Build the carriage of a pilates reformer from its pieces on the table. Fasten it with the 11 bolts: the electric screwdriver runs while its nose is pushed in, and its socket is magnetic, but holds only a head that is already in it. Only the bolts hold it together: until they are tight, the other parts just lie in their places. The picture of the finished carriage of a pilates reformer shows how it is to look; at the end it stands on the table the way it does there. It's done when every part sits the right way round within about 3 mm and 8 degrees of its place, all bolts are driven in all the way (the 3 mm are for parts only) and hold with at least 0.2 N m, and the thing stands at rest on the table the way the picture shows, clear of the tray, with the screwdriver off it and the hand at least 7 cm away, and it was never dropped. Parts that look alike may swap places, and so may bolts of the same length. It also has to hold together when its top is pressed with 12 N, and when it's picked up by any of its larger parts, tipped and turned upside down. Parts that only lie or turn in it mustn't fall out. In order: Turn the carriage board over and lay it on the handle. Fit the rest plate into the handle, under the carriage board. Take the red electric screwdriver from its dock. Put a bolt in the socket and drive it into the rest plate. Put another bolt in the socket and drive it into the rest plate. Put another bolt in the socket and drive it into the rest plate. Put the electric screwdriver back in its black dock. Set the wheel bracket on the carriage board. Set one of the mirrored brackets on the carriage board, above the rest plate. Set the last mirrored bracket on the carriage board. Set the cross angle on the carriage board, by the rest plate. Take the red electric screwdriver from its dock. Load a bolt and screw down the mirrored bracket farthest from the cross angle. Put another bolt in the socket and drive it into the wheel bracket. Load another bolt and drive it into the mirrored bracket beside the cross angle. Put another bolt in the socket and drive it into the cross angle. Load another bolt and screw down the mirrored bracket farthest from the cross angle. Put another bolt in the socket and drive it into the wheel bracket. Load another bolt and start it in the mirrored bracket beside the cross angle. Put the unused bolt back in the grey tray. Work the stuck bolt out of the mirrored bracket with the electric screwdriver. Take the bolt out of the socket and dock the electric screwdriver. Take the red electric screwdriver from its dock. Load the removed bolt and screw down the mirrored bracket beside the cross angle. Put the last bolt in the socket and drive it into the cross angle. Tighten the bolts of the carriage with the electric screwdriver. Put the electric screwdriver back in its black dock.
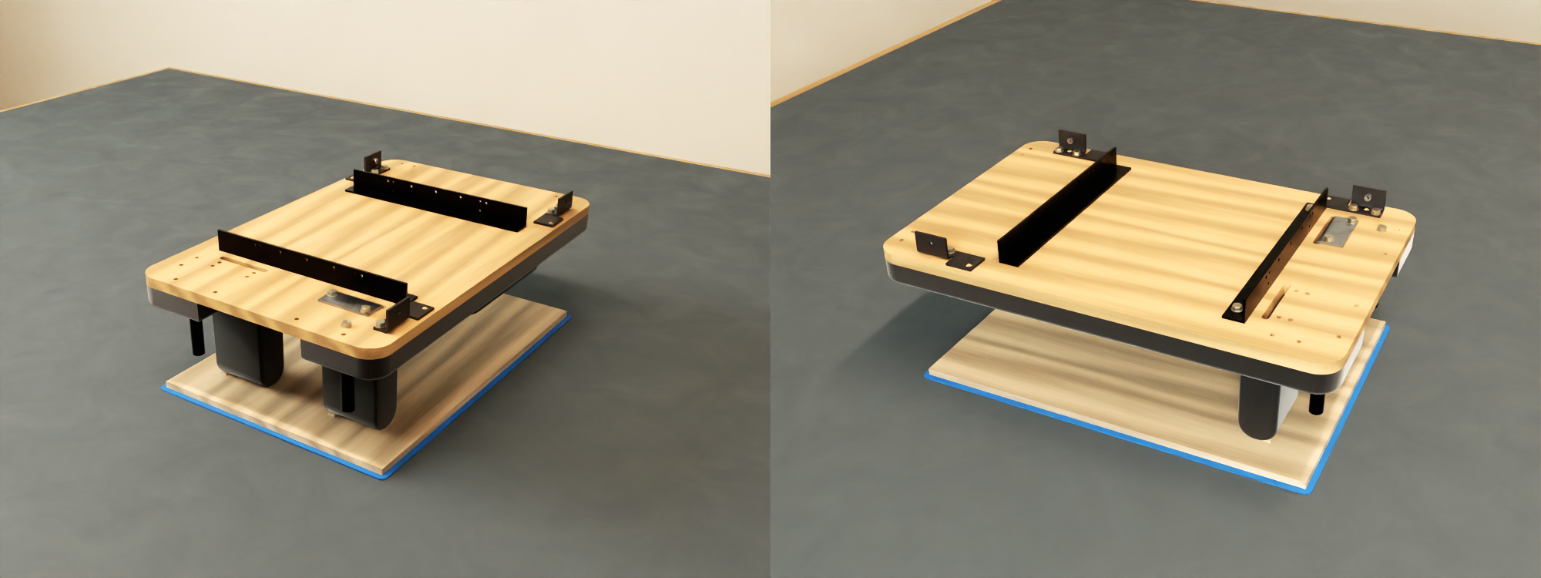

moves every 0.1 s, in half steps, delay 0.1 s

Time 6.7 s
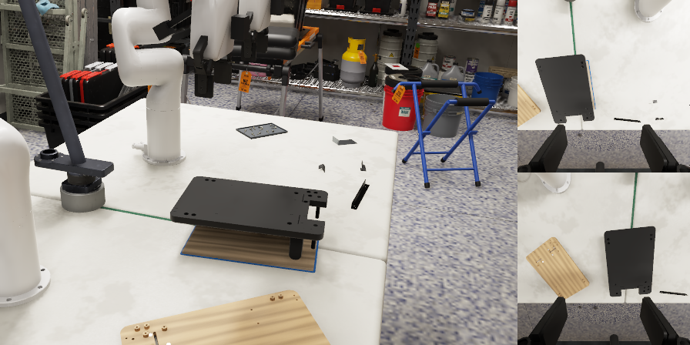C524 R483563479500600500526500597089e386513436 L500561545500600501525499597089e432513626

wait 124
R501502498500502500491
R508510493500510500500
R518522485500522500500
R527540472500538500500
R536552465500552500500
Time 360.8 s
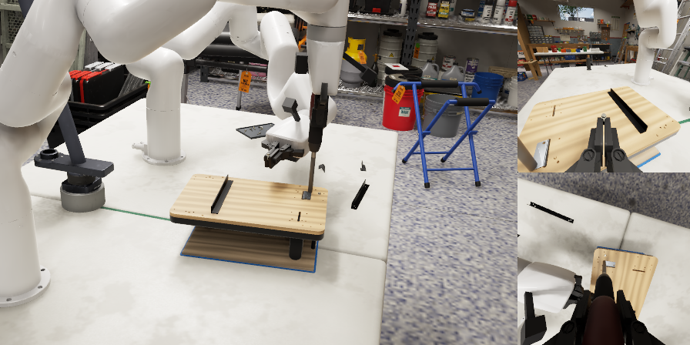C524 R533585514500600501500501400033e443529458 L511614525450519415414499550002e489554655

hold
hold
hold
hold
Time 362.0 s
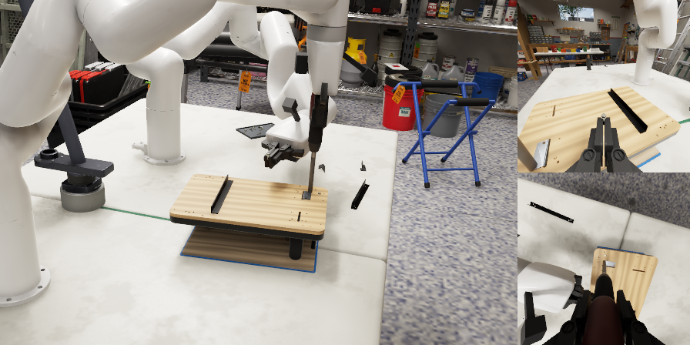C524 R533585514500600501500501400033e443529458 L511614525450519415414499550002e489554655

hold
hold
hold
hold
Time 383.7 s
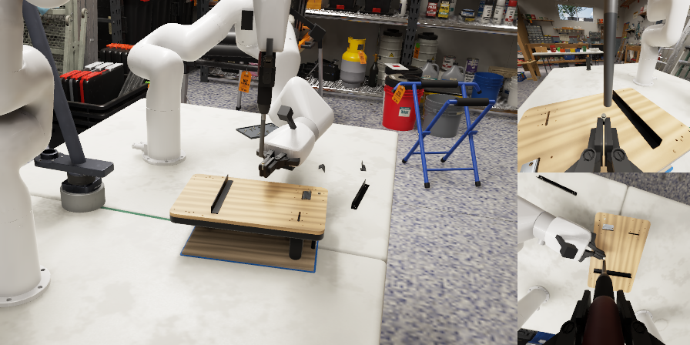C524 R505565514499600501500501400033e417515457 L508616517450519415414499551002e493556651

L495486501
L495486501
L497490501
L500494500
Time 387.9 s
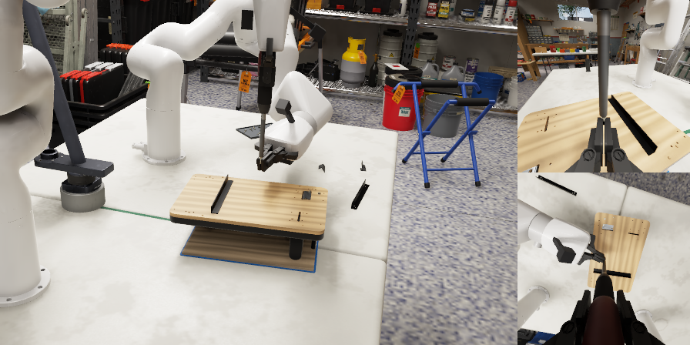C524 R505565514499600501500501400033e417515457 L507613517450519416414499551002e492555652

hold
R500498500500504500500
R498498499500520500500
R498498499500536500500
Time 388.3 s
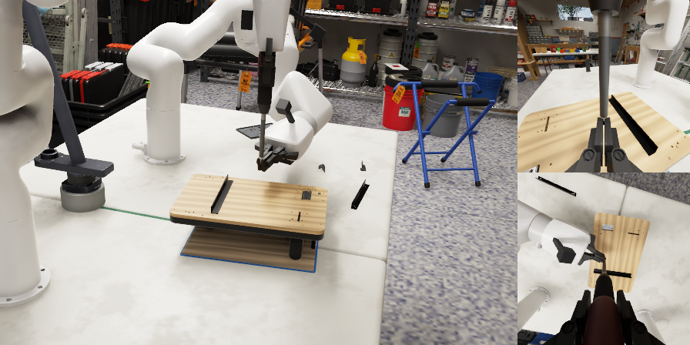C524 R505565514499600501494501400033e417515457 L507613517450519415414499551002e492555651

R500498500499542502500
R501498498501546503500
R501498498502548501500
R498498499500546500500
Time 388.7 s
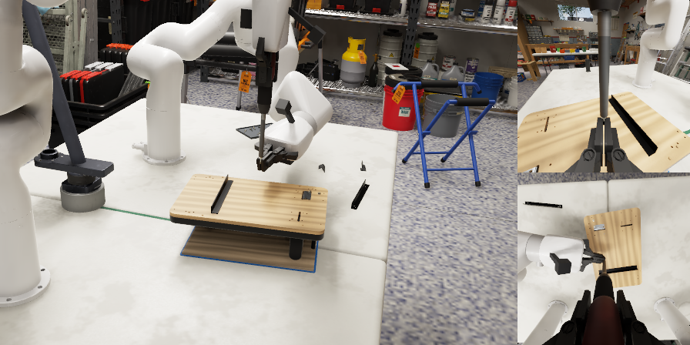C524 R505565514499600502462501408033e416514457 L507613517450519415414499551002e492555651

R497498501499546502500
R498498499500548500500
R501500498500546500500
R498498499500546500500
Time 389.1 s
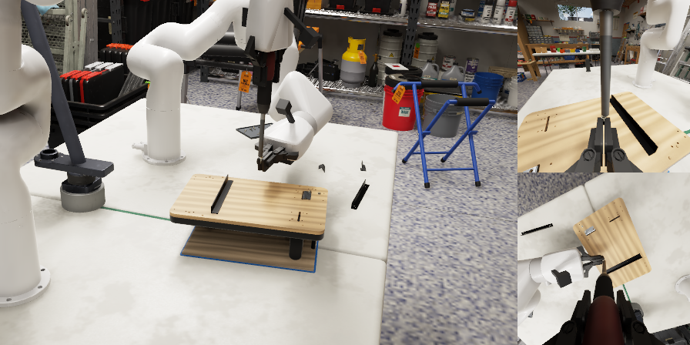C524 R505565514500600501430501429033e416514458 L507613517450519415414499551002e492555652

R499498497500546500500
R499498497500542500500
R500498500500538500500
R499500502500530500500
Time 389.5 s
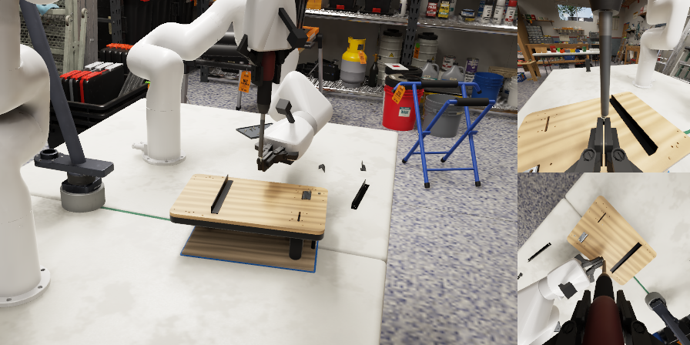C524 R505565514500600501412500453033e415514458 L507613517450519415414499551002e492555652

R500500500500518500500
hold
R500498500
hold
hold
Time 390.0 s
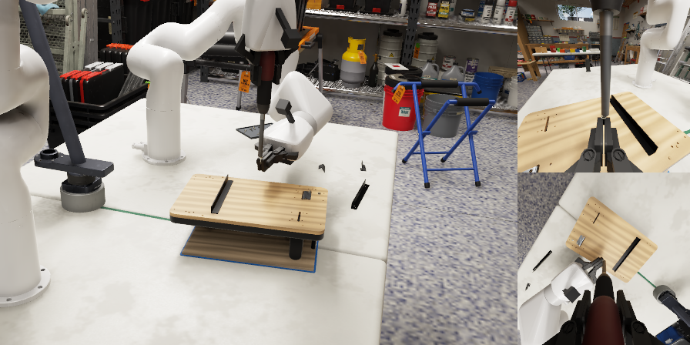C524 R505565514500600501410500457033e415514458 L507613517450519415414499551002e492555651

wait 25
L499498502
L497496501
L496496500
hold
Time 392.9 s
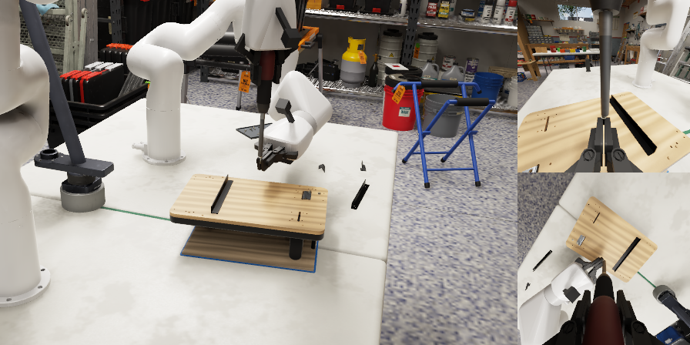C524 R505565514500600501410500457033e415514458 L507613517450519416414499551002e492555652

L497498501
L497498501
hold
L502498501
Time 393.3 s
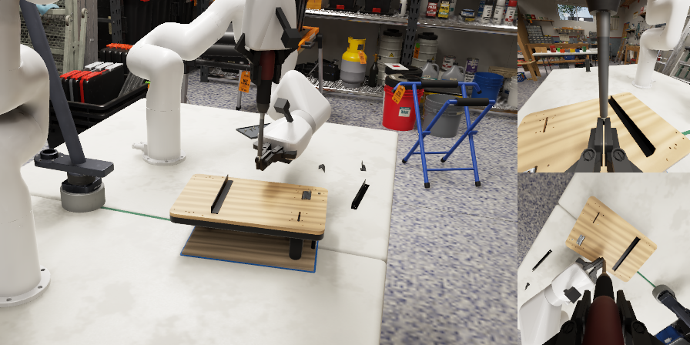C524 R505565514499600502410500457033e415514458 L506613517450519415414499551002e492555652

L503498502
L503500502
hold
L500498500
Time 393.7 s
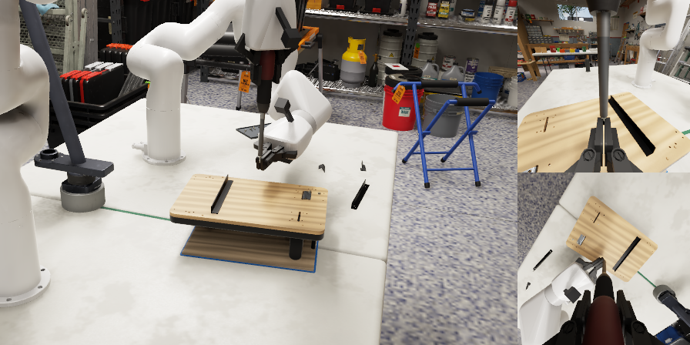C524 R505565514500600502410501457033e415514458 L507613518450519416414499551002e492555652

R501500498498490499500
R500500500498472499500 L498498499
R500502500498460499500 L498498499
R500502500500454500500
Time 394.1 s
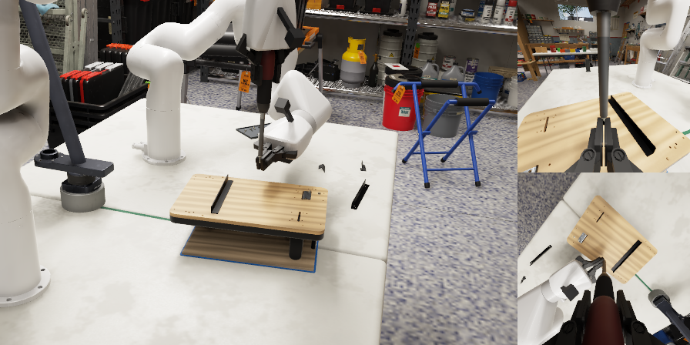C524 R505565514500600502418501442033e415514458 L507613517450519415414499551002e492555652

R502500501500454500500
R502502501500452500500 L500498500
R499502502499452497500
R500502500499452497500
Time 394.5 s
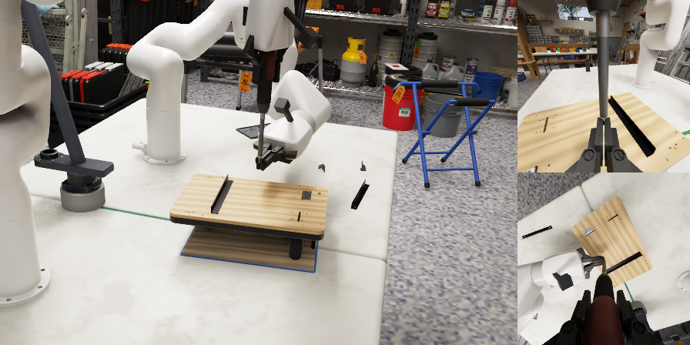C524 R505565514499600502443501418033e416514458 L507613517450519415414499551002e492555652

R500500500500454500500
R502502501500454500500
R502502501501454498500
R501502503501456498500
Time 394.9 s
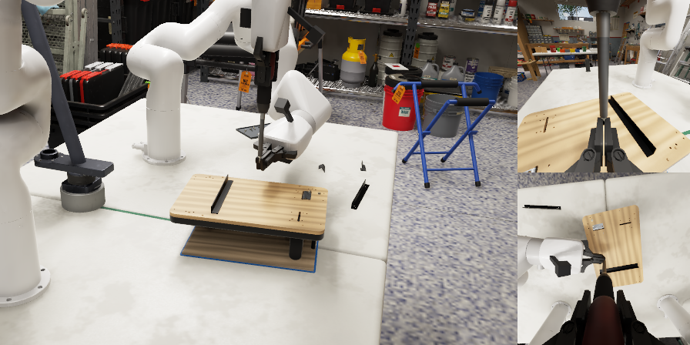C524 R505565514499600501474501403033e416514457 L507613517450519415414499551002e492555652

R502500501501460498500
R502500501500464500500
R500500500500476500500
R500500500501488498500
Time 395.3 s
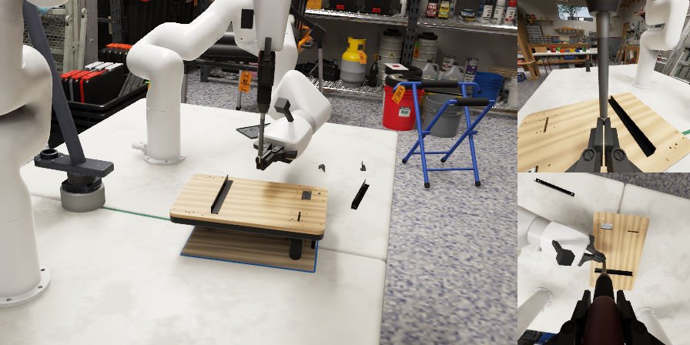C524 R505565514498600502500501400033e417515457 L507613517450519415414499551002e492555652

hold
hold
hold
hold
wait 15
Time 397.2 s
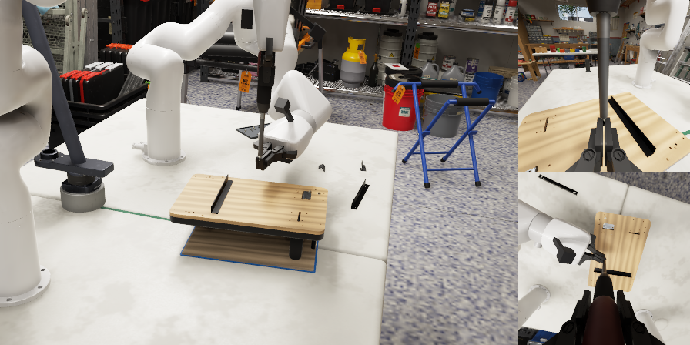C524 R505565514499600501500501400033e417515457 L507613517450519415414499551002e492555652

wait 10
L500500500
L500502500
L500504500
L500504500
hold
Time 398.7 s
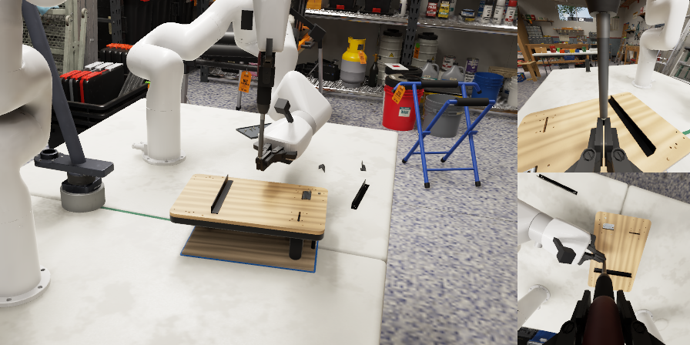C524 R505565514499600502500502400033e417515457 L507613517450519415414499551002e492555652

L500502500
hold
hold
hold
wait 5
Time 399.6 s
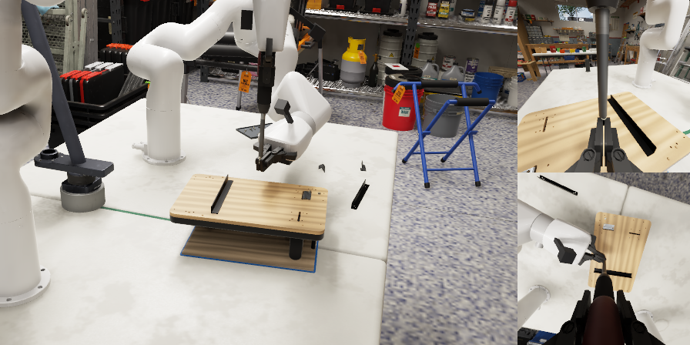C524 R505565514499600502500502400033e416514457 L507613517450519415414499551002e492555652

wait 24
L500498500
L502494501
L503494502e497492498
L505496503
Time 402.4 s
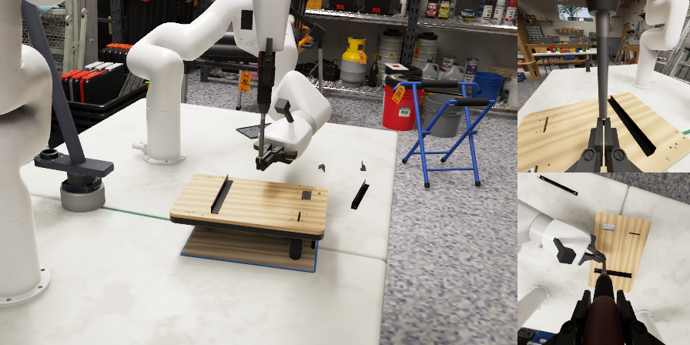C524 R505565514499600502500502400033e416514457 L507613518450519415414499551002e492554652

L505498503
hold
hold
hold
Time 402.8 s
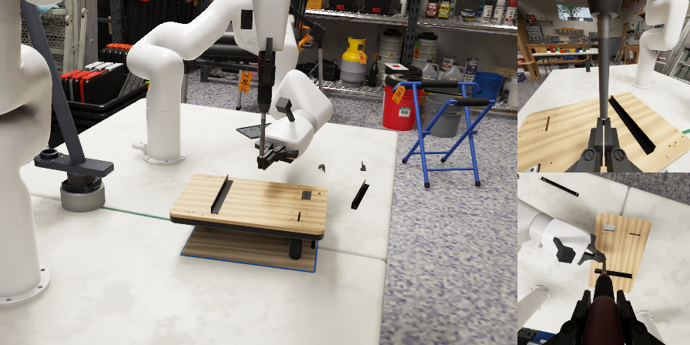C524 R505565514500600502500502400033e416514457 L507612518450519416414499551002e492554652

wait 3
L499498502
hold
L497498501
L498500499
hold
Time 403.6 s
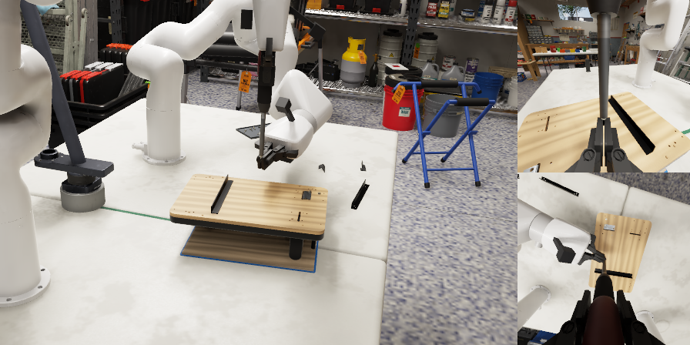C524 R505565514499600502500502400033e416514457 L507612518450519415414499551002e491554652

L499498497
R500500500
L501498498
hold
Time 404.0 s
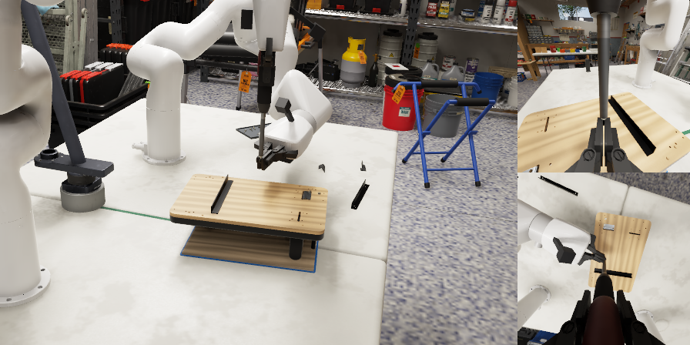C524 R505565514499600502500502400033e416514457 L507612518450519415414499551002e492554652

hold
L502498501
L503498502
hold
hold
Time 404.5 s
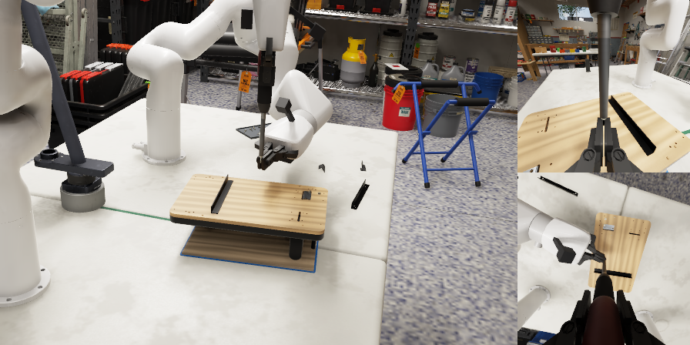C524 R505565514500600502500502400033e416514457 L507612518450519416414499551002e492554652

L499498502
R498502499499510502500
R498500499499526502500
R499500497499540502500 L500498500
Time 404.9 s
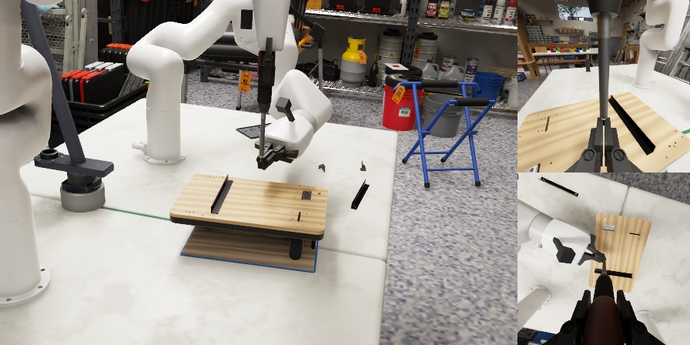C524 R505565514500600502495502400033e416514457 L507612518450519415414499551002e491554652

R499500497499546502500
R498502499499548502500
R498502499499548502500
R498502499499546502500
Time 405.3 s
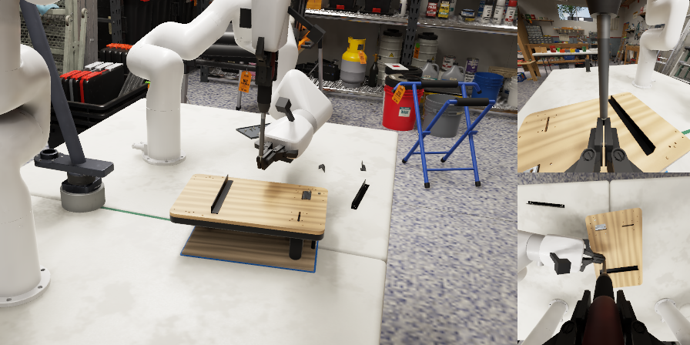C524 R505565514500600502463502407033e415514458 L507612518450519416414499551002e492554652

R498500499498546503500
R498500499499546502500
R500500500499546502500
R500500500499546502500
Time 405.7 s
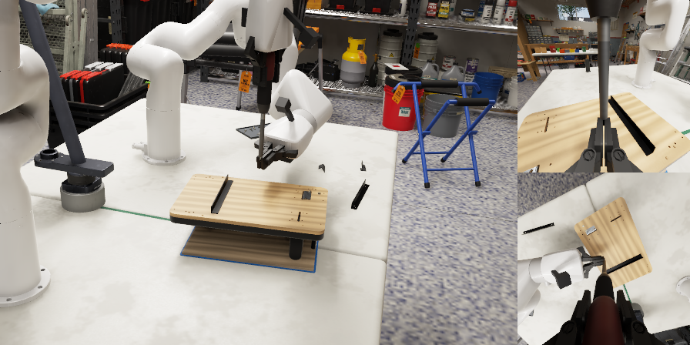C524 R505565514500600502434502425033e415514458 L507612518450519416414499551002e491554652

R498500499499544502500
R498500499499540502500
R498498499499536502500
R500498500499528502500
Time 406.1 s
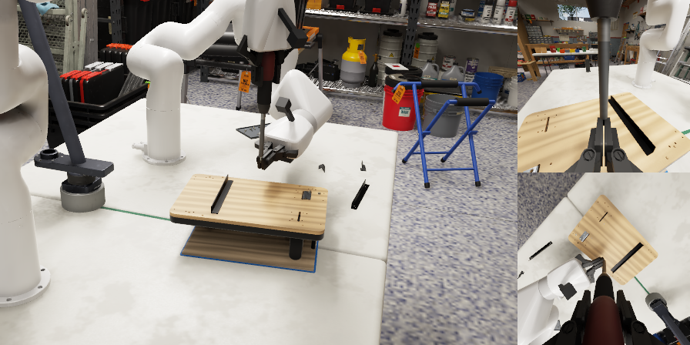C524 R505565514500600502412501452033e414514458 L507612518450519416414499551002e491554652

hold
hold
hold
hold
L500500500
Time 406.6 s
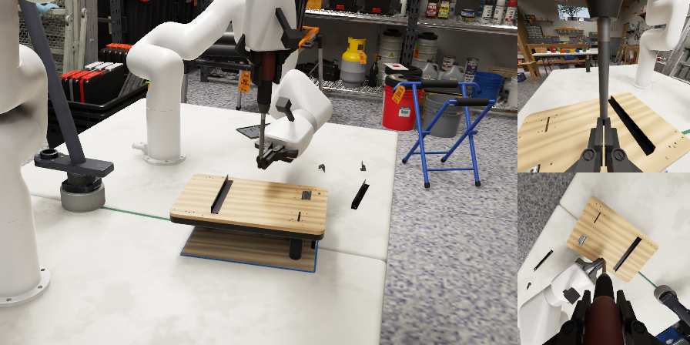C524 R505565514500600502410501457033e415514458 L507612518450519415414499551002e491554652

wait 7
R498498499501500503500
hold
hold
R500500500499500502500
hold
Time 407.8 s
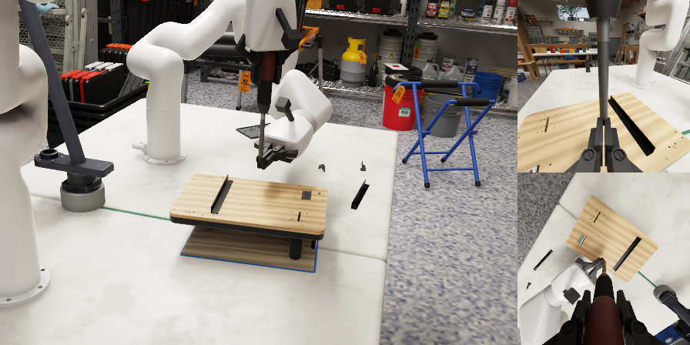C524 R505565514500600502410501457033e415514458 L507612518450519416414499551002e492554652

hold
R498498499
hold
hold
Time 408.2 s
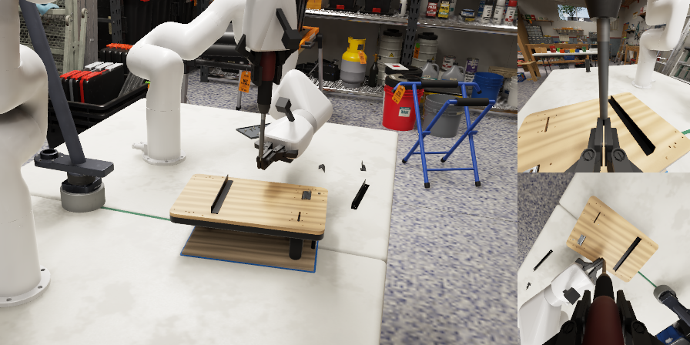C524 R505565514500600502410501457033e415514458 L507612518450519416414499551002e492554652

hold
hold
hold
hold
hold
hold
hold
hold
hold
hold
L502498501
hold
hold
L500498500
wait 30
L502500501
L502502501
hold
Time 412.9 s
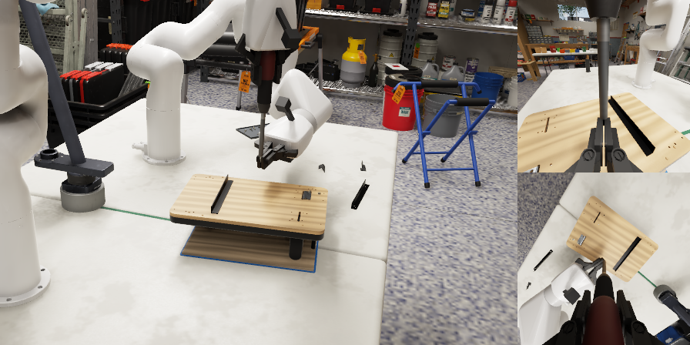C524 R505565514500600502410501457033e415514458 L507612518450519416414499551002e491554652

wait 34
L500502500
hold
hold
hold
hold
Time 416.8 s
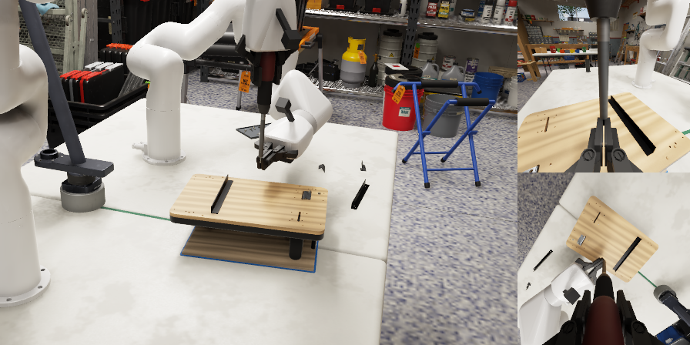C524 R505565514500600502410501457033e415514458 L507612518450519415414499551002e492554652

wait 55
L500500500500500500514
L500500500500500500503
hold
hold
L501498503
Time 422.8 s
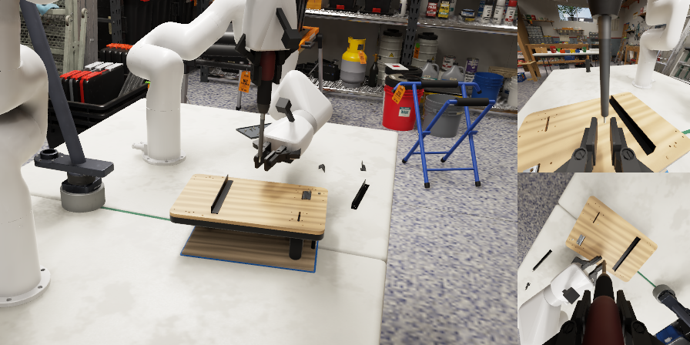C524 R505565514499600502410500457033e415514458 L507613518450519415414499551008e492554652

L506498510
L513496521
L521494535500498500500
R503500499500498500500 L528494548503496499500
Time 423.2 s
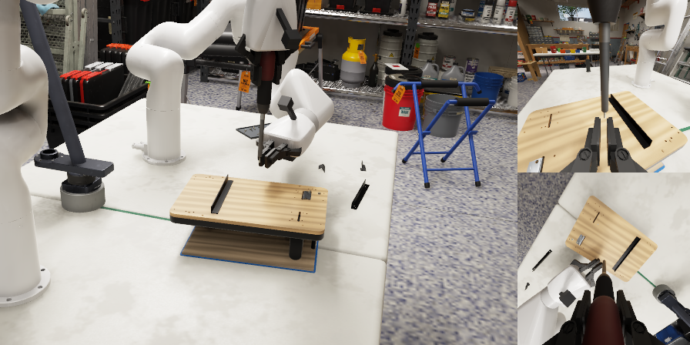C524 R505565514499600502410500457033e415514458 L510612522450519415414499550008e489554654

R511502497500486500500 L534498561507490495500e458466522
R522504494500472500500 L536504566514484492537
R534510489501458498500e532510488 L539512573525474489500
R545514486501444498500 L542520577533466487500
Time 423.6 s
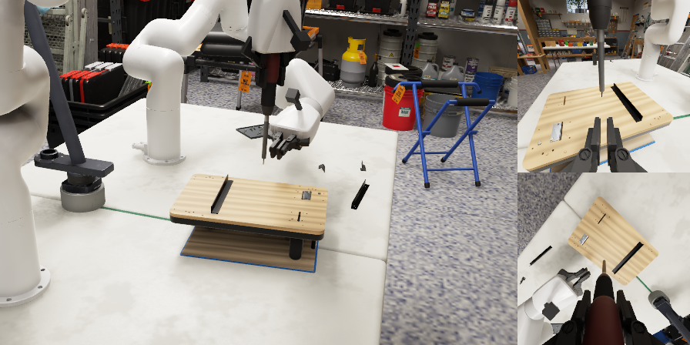C524 R509566513499600502419501441033e419515457 L517613536463530412408499539010e477544659

R555518485500432500500 L543522578539460488500
R561516486500424500500 L545528583543456490500
R562520485500420500500 L546528586545454493500
R559522485501424498500 L544530585546454496500
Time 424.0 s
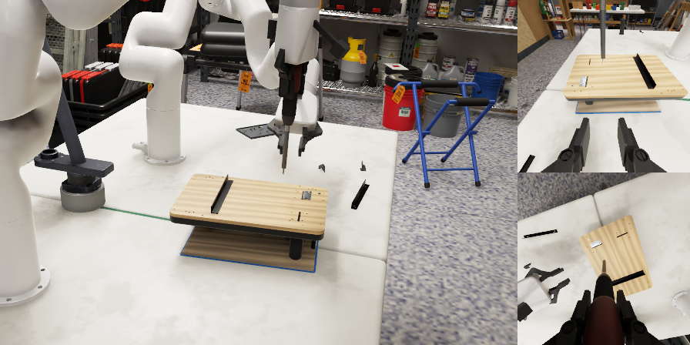C524 R521571509498600501460500408033e432521455 L526618554492558419400498508046e458528654

R548524488499438497500 L544526585547454499500
R535528490499452497500 L543526587546454503500
R522526494501468498500 L544528585543454509500
R514524496500480500500 L544528585544454511500
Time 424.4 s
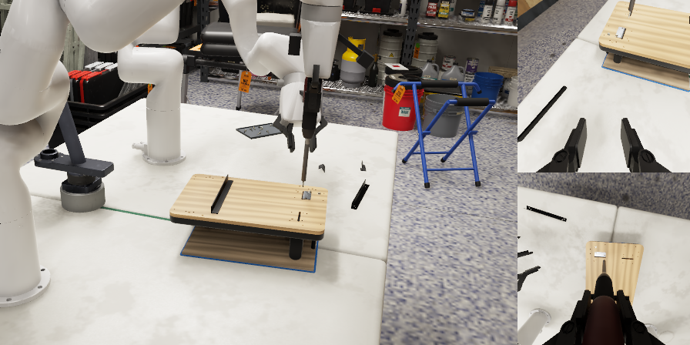C524 R530576507499600501496501400033e439525454 L535623572514582444404498474045e447516636

R505518499500492500500 L542526584542454515500
R499512502 L539524585541454517500
R498504499 L540524587541454521500
L537524581536456525500
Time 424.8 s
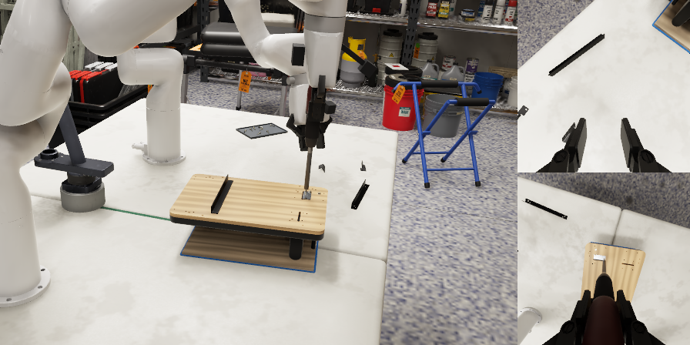C524 R530580507499600501500501400033e439525454 L543629590515596476418499442045e449512614

L535522573532460525500
R500498500 L528520564527466522500
L521514549520476518500
L512508532513484514500
